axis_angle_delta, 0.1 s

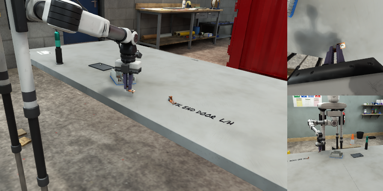R 517 -267 808, 0 -1 -100, 46 -89 1, 9. Base. Camera -193 -1081 1210, 65 65 -38, 72 -69 4

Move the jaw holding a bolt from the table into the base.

position: 0.7 1.5 3.6; rotation: 0.00 0.00 1.00 7.5; gripper: 0.0
base: 0.0 0.0 0.0
